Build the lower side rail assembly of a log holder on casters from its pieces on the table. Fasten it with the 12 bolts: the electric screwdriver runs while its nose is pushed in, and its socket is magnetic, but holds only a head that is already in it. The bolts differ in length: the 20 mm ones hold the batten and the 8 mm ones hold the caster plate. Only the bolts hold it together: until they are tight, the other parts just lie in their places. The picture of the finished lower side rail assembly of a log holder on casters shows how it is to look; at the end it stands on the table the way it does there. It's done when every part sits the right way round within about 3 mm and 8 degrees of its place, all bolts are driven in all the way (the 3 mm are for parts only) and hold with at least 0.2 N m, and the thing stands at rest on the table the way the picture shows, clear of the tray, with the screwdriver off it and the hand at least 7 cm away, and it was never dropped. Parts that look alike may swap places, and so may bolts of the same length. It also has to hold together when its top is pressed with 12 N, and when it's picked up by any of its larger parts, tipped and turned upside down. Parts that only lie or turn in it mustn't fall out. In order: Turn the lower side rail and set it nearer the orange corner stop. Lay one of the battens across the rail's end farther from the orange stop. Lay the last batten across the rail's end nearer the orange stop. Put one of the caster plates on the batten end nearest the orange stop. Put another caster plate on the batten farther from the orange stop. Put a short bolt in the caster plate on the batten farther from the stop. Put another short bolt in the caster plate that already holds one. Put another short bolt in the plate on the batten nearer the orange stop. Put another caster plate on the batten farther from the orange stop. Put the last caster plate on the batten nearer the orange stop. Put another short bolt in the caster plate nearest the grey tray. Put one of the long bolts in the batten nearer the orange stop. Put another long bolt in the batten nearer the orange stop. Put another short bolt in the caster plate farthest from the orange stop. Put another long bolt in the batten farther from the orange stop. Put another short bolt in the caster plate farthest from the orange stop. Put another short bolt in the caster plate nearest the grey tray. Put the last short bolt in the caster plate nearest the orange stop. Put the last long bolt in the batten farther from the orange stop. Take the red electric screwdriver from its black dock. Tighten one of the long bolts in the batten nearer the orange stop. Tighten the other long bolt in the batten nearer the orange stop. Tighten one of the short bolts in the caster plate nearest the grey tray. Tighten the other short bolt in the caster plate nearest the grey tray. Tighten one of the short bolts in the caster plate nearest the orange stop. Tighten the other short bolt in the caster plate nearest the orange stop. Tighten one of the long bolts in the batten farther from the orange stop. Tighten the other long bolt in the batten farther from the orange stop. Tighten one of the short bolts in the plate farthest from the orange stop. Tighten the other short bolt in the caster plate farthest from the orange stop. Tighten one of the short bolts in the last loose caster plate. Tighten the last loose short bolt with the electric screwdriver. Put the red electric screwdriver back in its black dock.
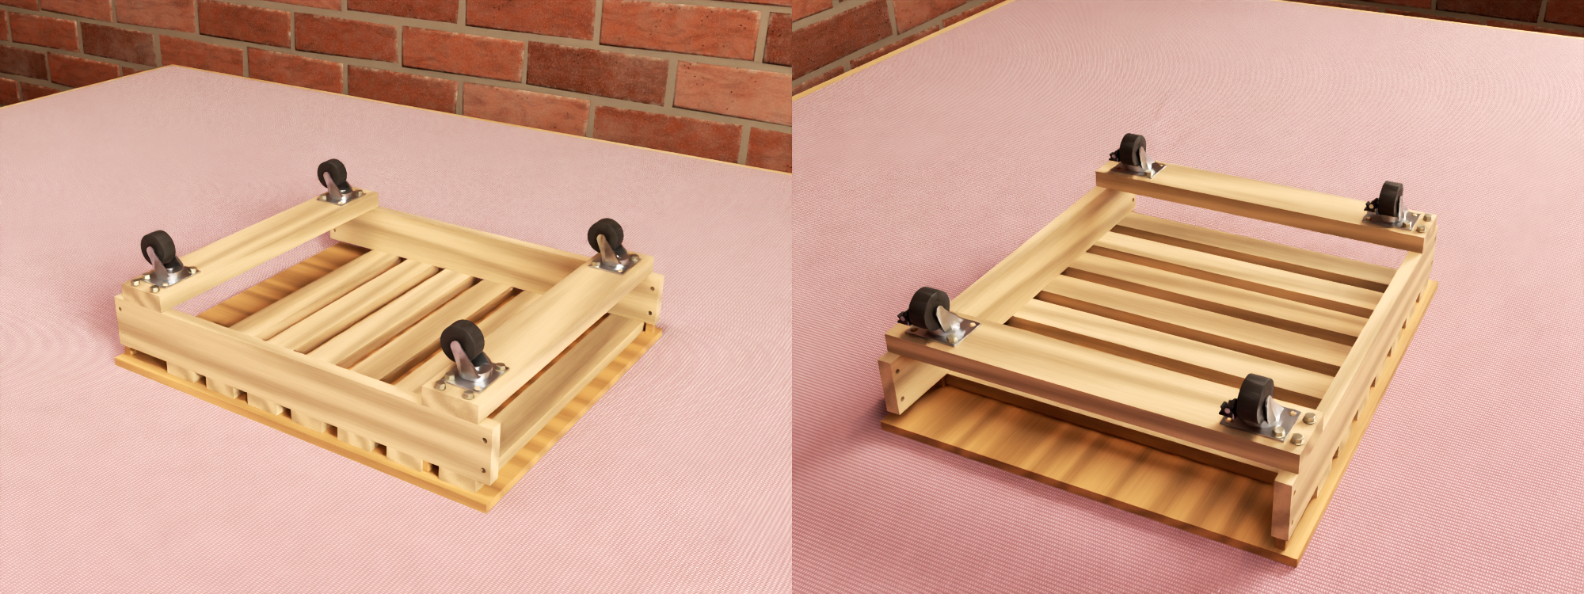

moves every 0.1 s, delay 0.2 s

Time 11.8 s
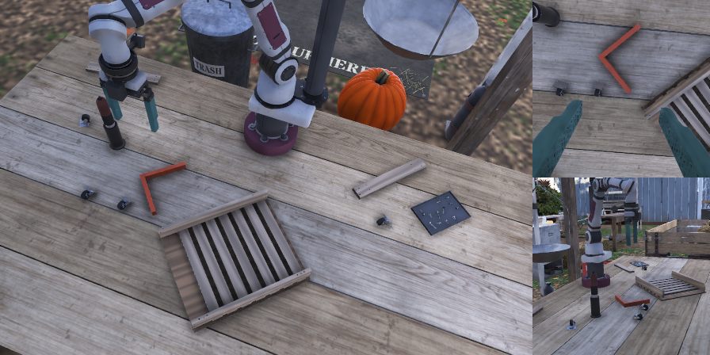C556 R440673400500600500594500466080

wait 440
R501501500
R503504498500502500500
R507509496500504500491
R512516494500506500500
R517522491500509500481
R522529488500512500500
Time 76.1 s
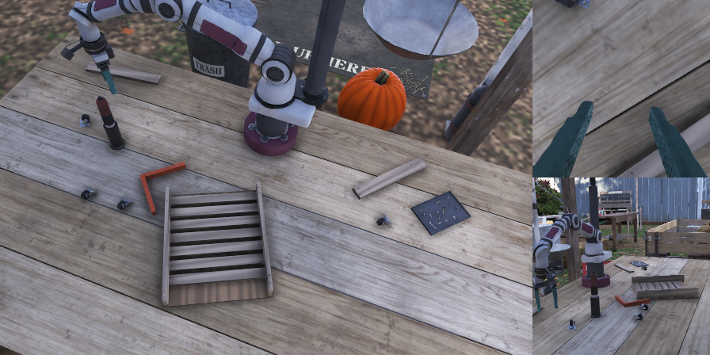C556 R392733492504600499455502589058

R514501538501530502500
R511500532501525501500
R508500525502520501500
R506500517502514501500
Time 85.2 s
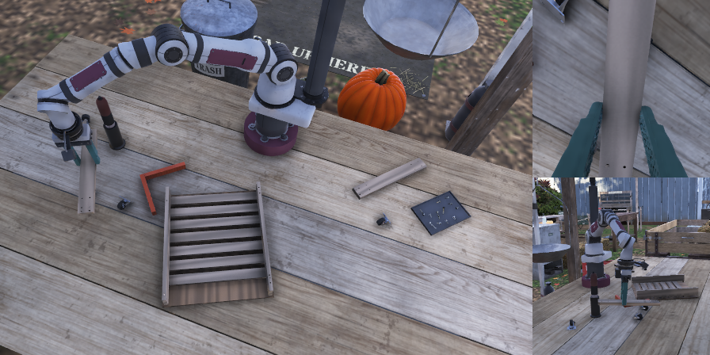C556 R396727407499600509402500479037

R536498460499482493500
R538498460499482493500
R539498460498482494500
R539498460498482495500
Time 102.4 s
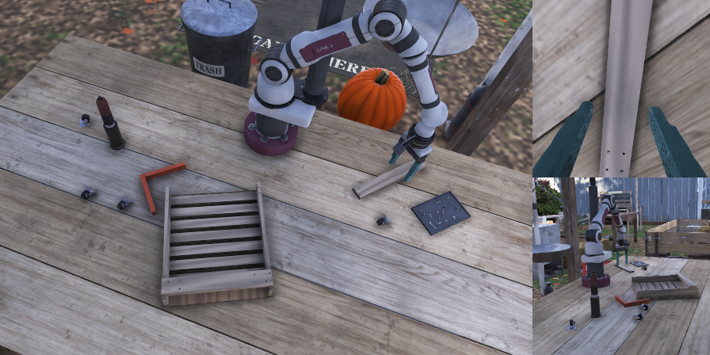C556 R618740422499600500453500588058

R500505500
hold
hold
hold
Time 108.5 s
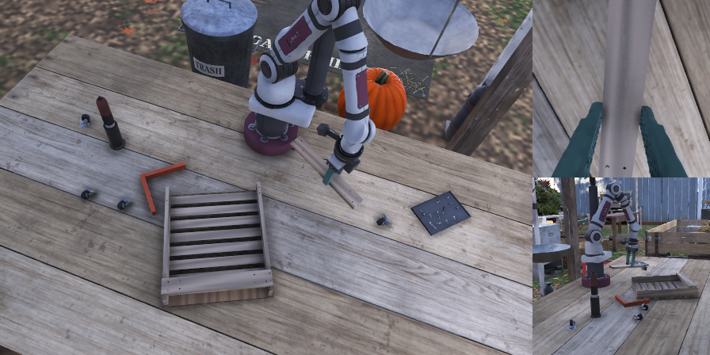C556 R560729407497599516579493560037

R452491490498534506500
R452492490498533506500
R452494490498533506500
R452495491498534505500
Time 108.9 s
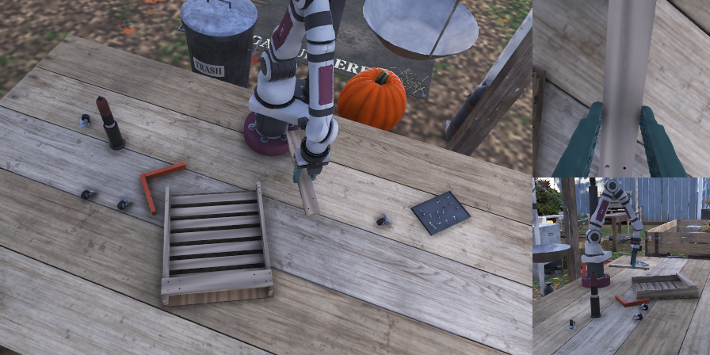C556 R540725402500599514599498513037

R451496493498534505500
R451498494498534505500
R452500494498534505500
R452501494499534505500
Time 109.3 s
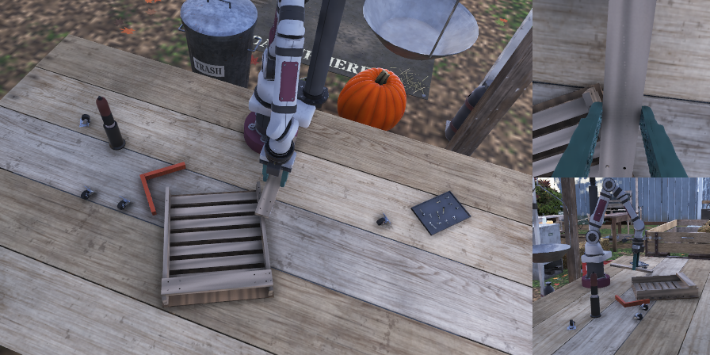C556 R519723397502599511593502463037

R452502494498534505500
R452502494497534504500
R452502495497533504500
R454503497497531504500
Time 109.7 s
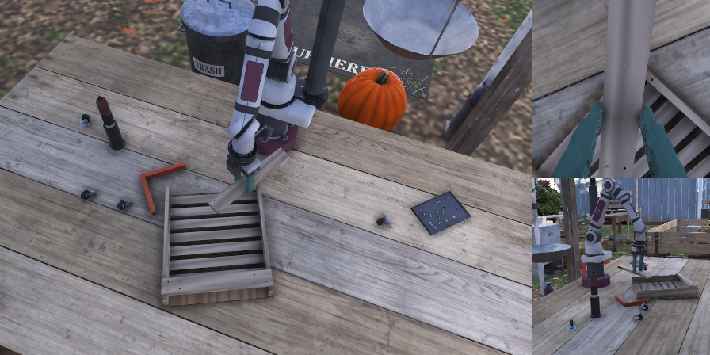C556 R498724394503600507562504422037

R460505497497527503500
R468507498498521502500
R476508499499515502500
R485508500499510502500
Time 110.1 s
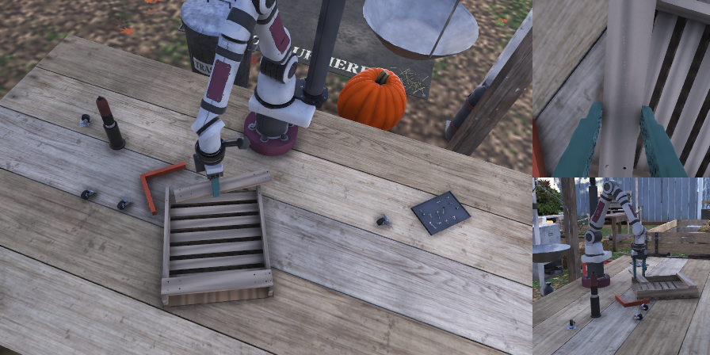C556 R480726392502600501523501403037

R493507499
R498505500
hold
hold
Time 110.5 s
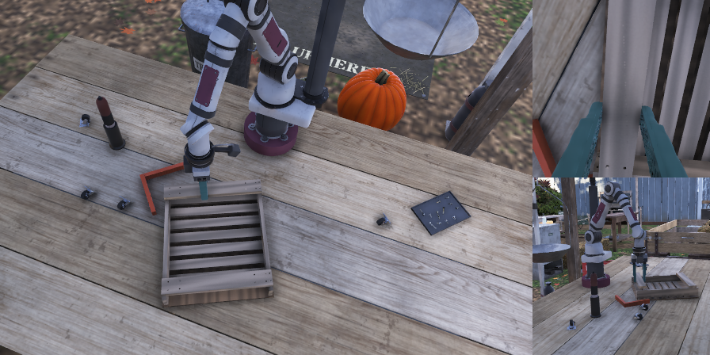C556 R475729392500600500511500401037

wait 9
R501501500
R502502500500501500500
R501502500
R500503500
R499503500
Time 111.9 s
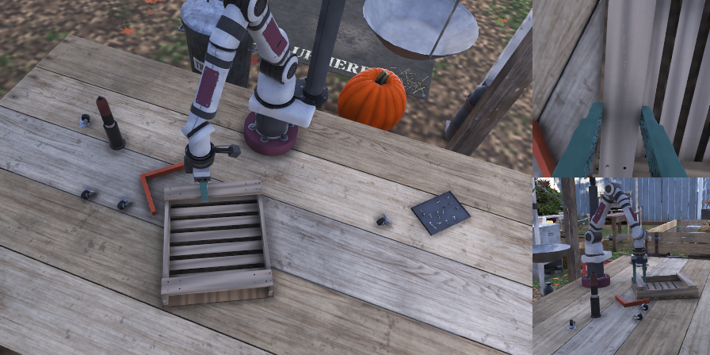C556 R475730392500600500511500401037

R499502499
R499502499
R500502500
hold
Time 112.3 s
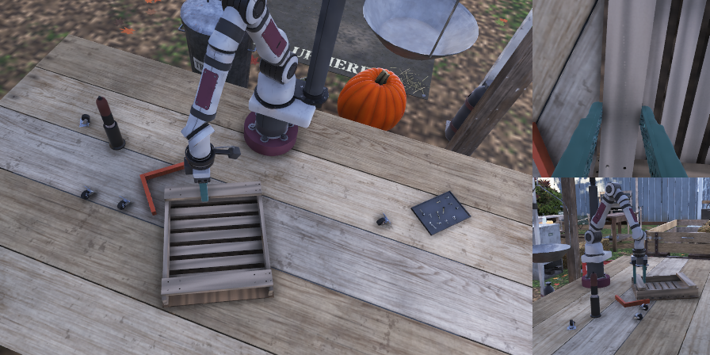C556 R475731392500600500510500401037

R500501500
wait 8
R500501500500500500514
R500501500500500500511
hold
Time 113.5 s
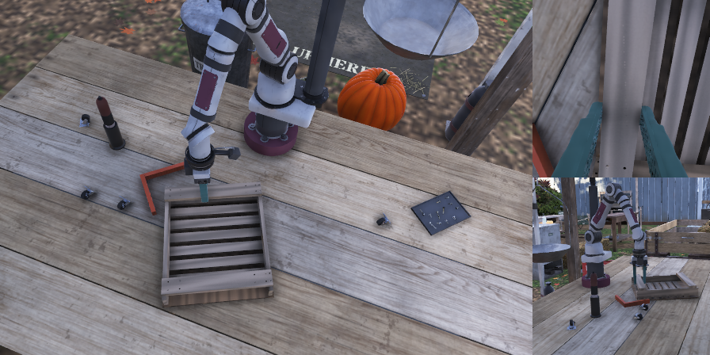C556 R475731392500600500510500401037

hold
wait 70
R500499500
R500497500
R500495500
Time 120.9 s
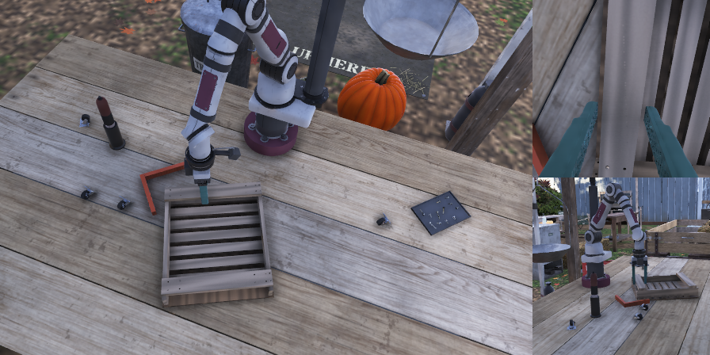C556 R475731392500600500510500401048

R500492500
R499490500
R497489501500499500500
R493489504501498500503
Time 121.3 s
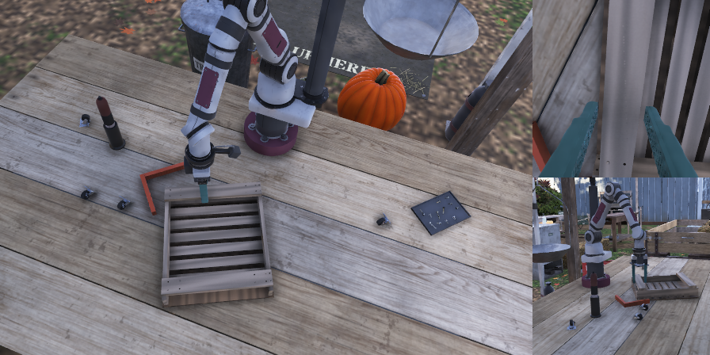C556 R475729392500600500510500401048

R488491507502495500500
R480493510503493500497
R471495513504490500500
R465497516505487500492
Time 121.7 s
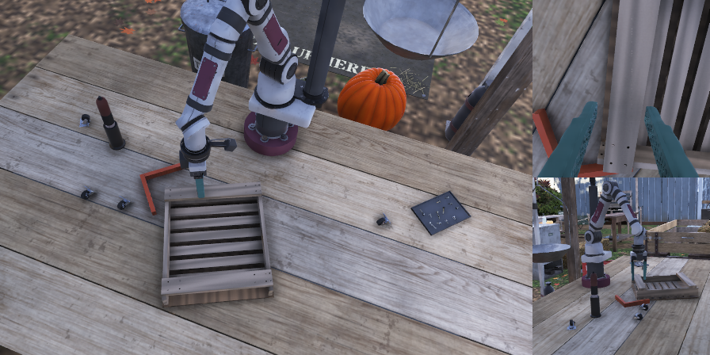C556 R472725393500600501514501401051

R461499519505486500500
R457500522506485500500
R454500524506484500500
R452501525506483499496
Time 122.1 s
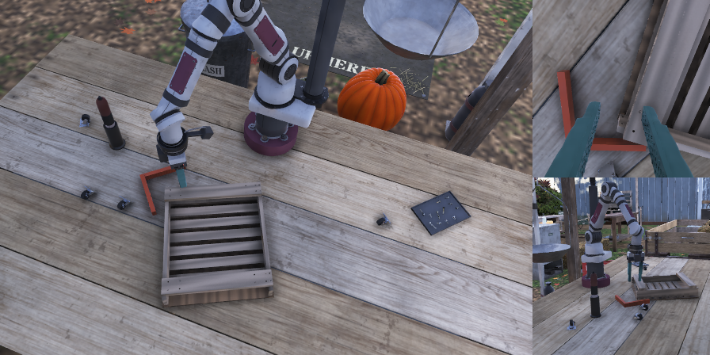C556 R457723399501600507532506405043

R451502526506483499500
R452504526506483499500
R453504525505482499500
R453504525504482499497
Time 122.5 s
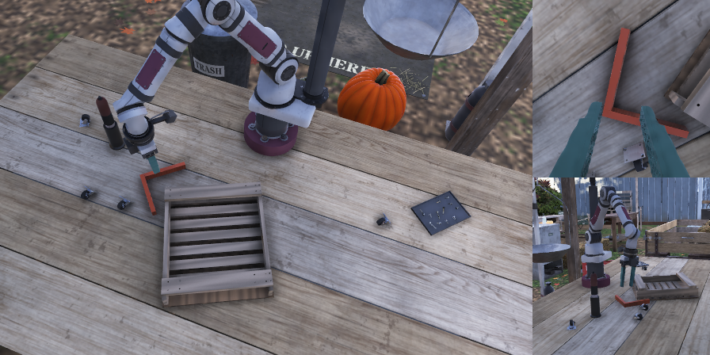C556 R436723409500599515554512417039

R454504525504482498507
R454505525504481498500
R454506526503481499500
R454506527502481499500
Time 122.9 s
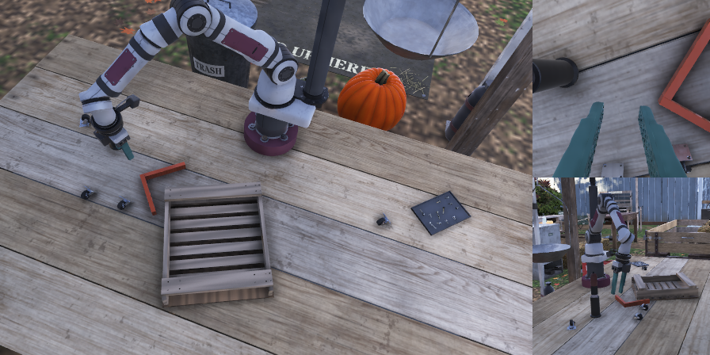C556 R416725420500598521575514435036

R455505528502481498500
R457505530503480498503
R460506534503479498500
R466507537504478497495
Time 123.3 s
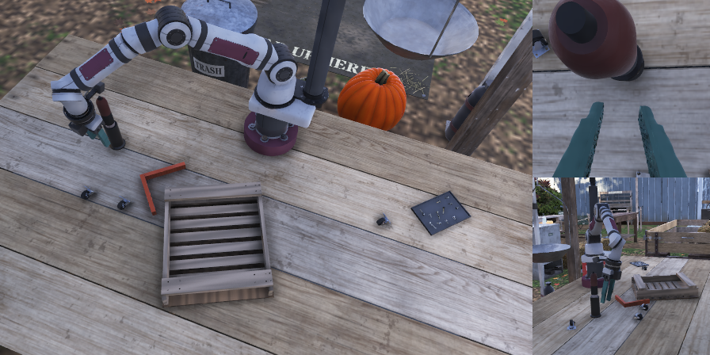C556 R396727431498597523590512459036

R473508540505477496500
R480508540506477495500
R486507536506480495500
R491506529505485496500
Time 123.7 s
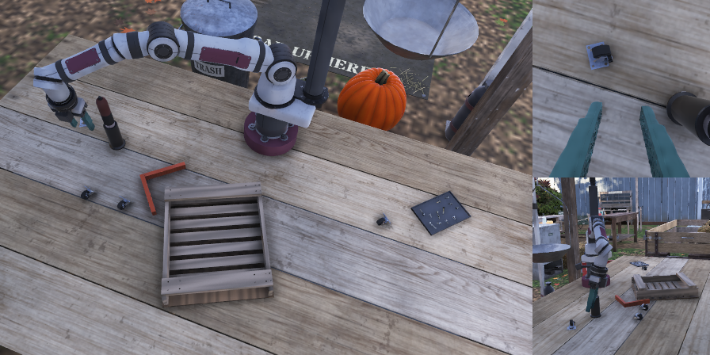C556 R381730446496596527599507491035

R494504520504490498500
R497503511503494499500
hold
R499500501
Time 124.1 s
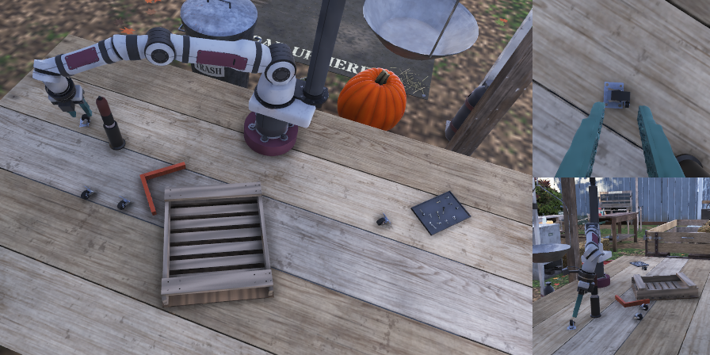C556 R376732459495594533599500514034

hold
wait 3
R500502501
R500507502
R499512503
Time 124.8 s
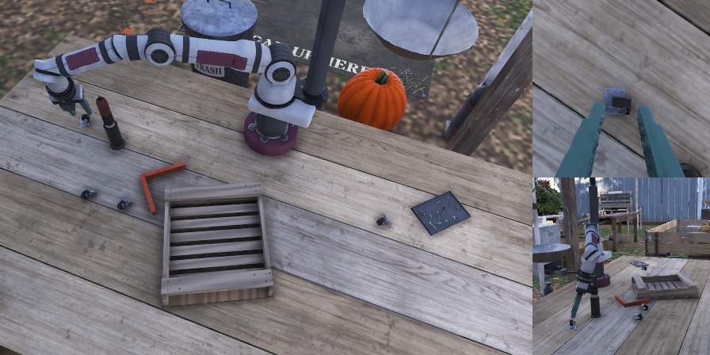C556 R376732460494594534599500516034

R499516505
R499516506
R499512505
R499507503
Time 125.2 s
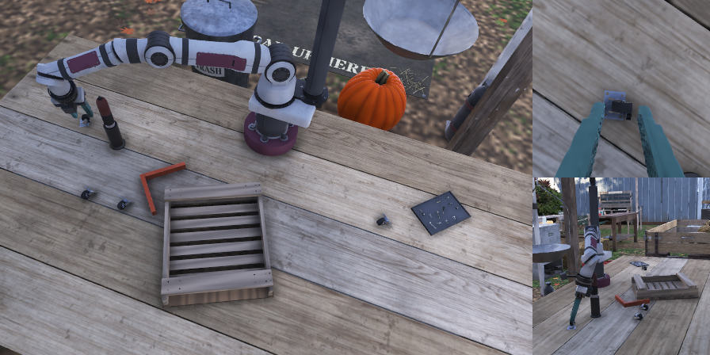C556 R376737461494594534599500516034

hold
hold
R500500500500500500466
hold
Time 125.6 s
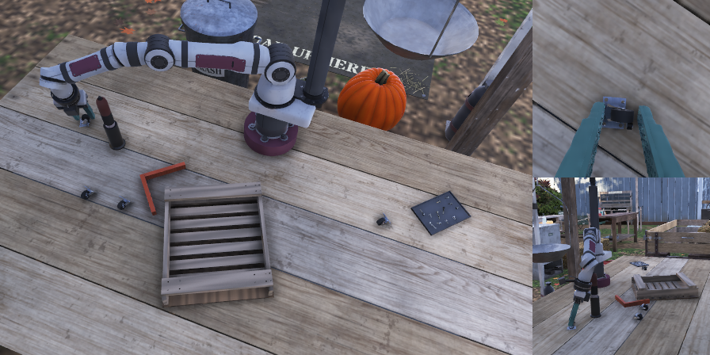C556 R375741463494594534599500516034

hold
hold
hold
hold
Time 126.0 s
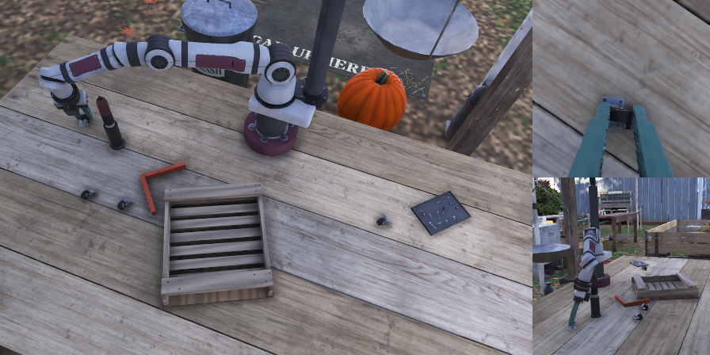C556 R375741463494594534599500516022

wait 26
R500498500
R501495500
R502492496500502500500
R503489491500504501500
R507486482500508502500
R511484472499512502500
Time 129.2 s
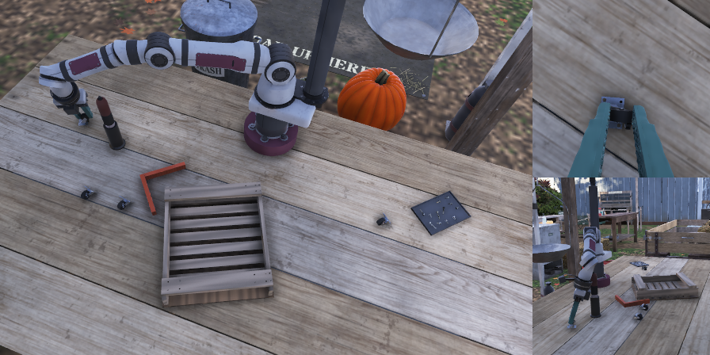C556 R376739462495594534599500515022

R515485464499516502500
R519486457499519503500
R525487455498521502500
R531489456497522501500
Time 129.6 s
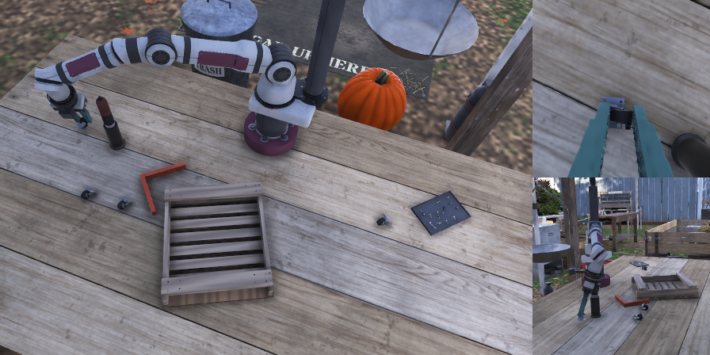C556 R380732451497594534600504498022

R535491459497523500500
R538492462498523499500
R541492465498523498500
R543492467498523498500
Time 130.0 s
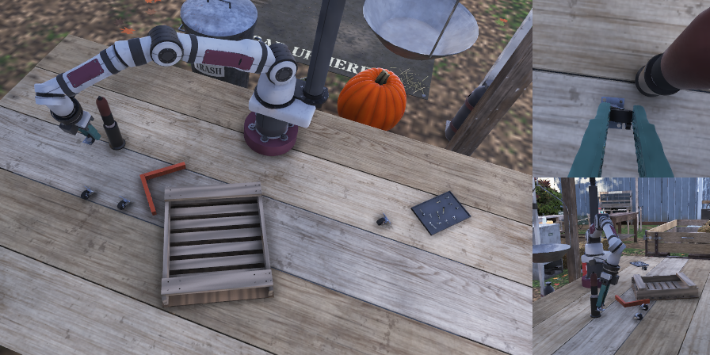C556 R393727432504595531594507466022

R545493467498523497500
R546494467499523497500
R546494467499523497500
R545494468499523497500
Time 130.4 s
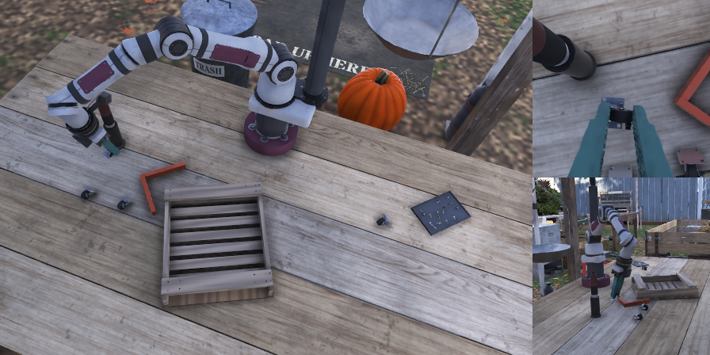C556 R412724418515596526577505437022

R545494468499523496500
R545493468499522496500
R543492468499522497500
R541492469499522497500
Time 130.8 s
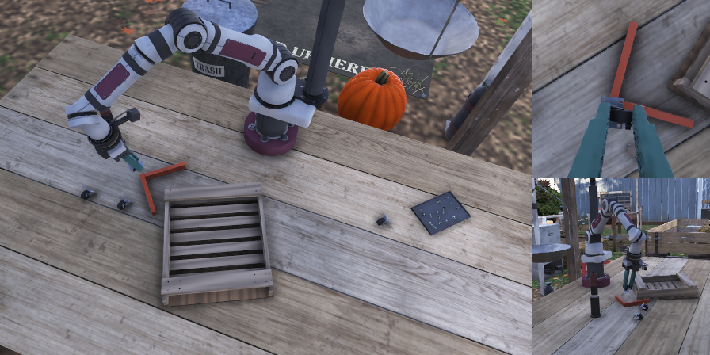C556 R432722405525595518552502414022

R536496473499519498500
R530501477499516498500
R522505483499512498500
R514507489499508499500
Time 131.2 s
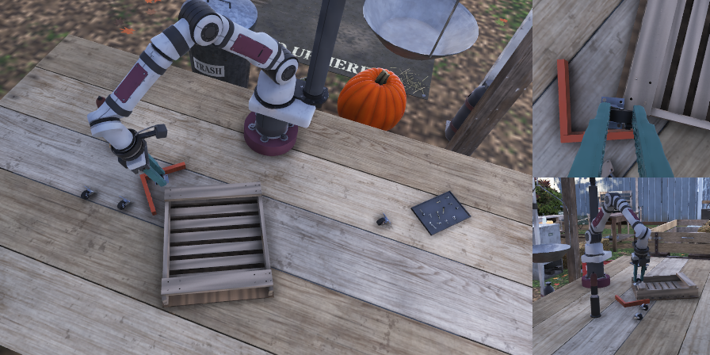C556 R450719392532594509523501403022

R507506494
R502505497
R500503499
hold
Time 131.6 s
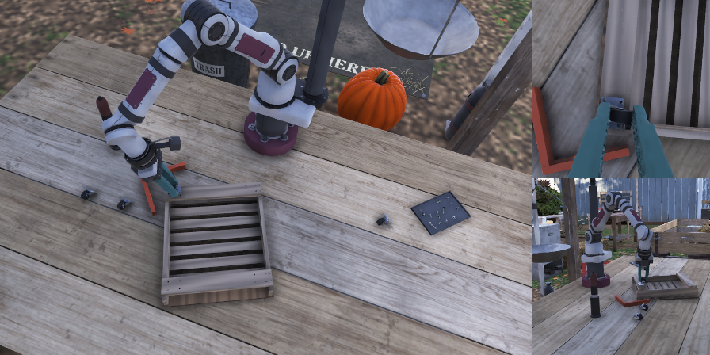C556 R457721387534594504511500401022

hold
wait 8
R500501500499500499500
R500501500498500499500
R500502500498501499500
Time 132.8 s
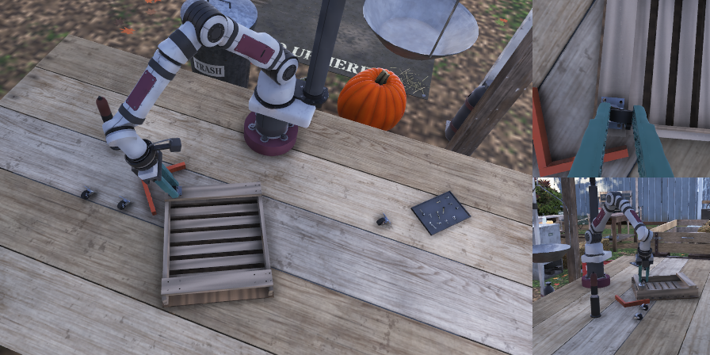C556 R457722387534594504511500401022

R500504499
R500504500
R500503500
hold
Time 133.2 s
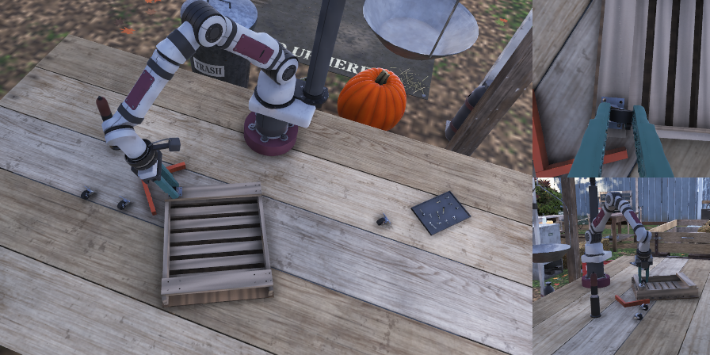C556 R457723387535593501510497401022

R500501500
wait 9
R500501500500500500514
R500502500500500500511
hold
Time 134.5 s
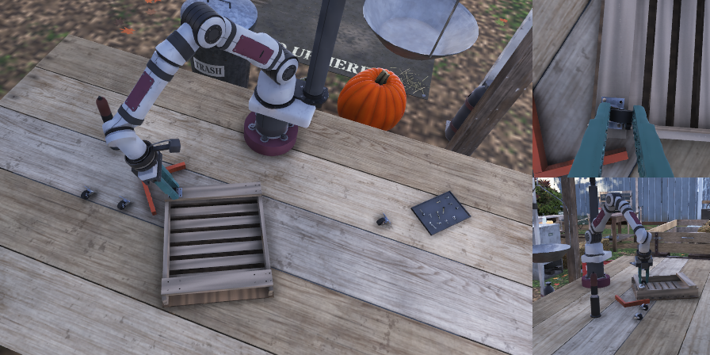C556 R457724387535594501510497401022

hold
hold
hold
hold
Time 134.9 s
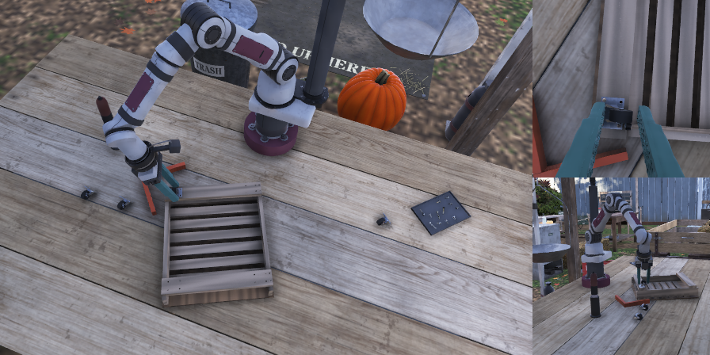C556 R457725387535594501510497401033

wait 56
R500499500
R499497500
R498495501
R498493501
R497491500
R496491500
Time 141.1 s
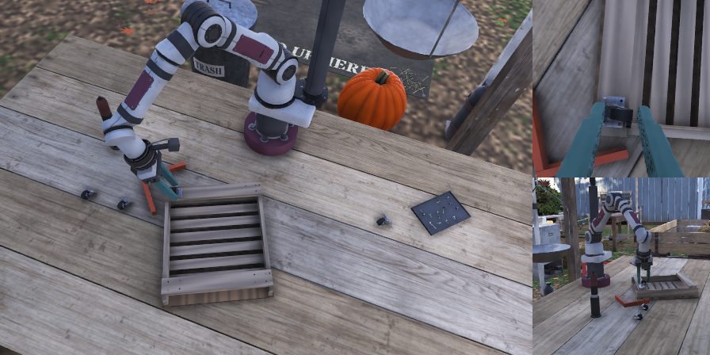C556 R457723387535593501510497401033

R498492500500499500500
R502495500500497499500
R508497501500495498500
R515498501499491497500
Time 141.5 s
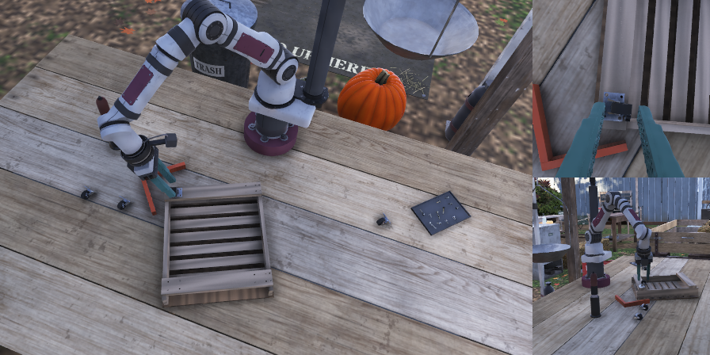C556 R456719387535594501511497401033

R523498501498486495500
R531498500497480493500
R538499498496476492500
R543501495494474491500
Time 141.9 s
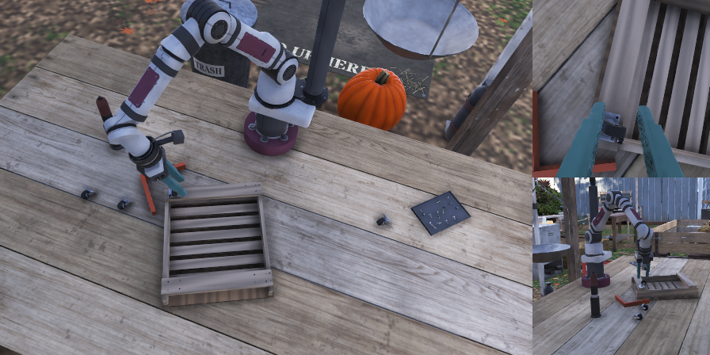C556 R464718388540591506528494404033

R546502493493472490503
R548502492492470489500
R549503491491470488497
R550503492491470488500
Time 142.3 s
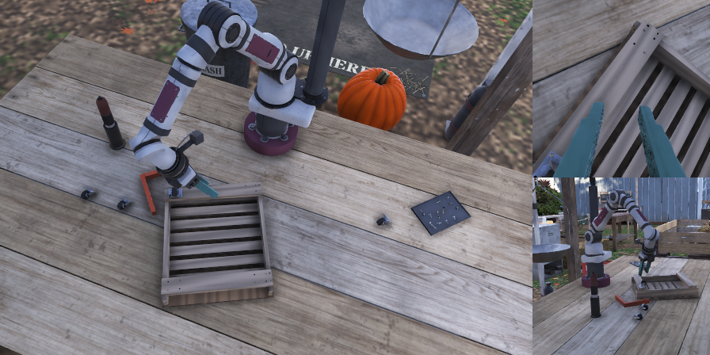C556 R483719386547587517562481424036

R550503493490469488495
R550503493489469488500
R550504494489469488500
R550506494489470488500
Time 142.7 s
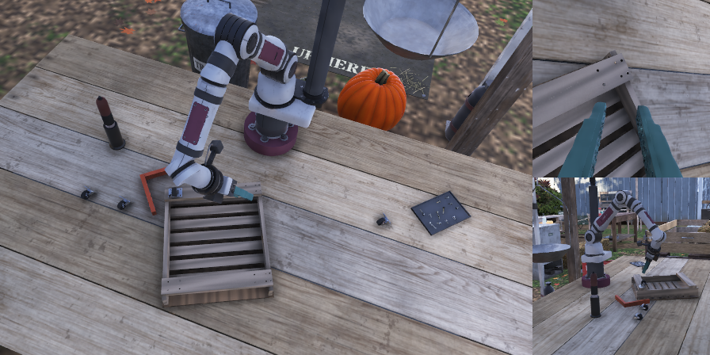C556 R504720384551581529584460464031

R550507494488470488500
R551507494488470488500
R550507493487470488500
R549508493486471488500
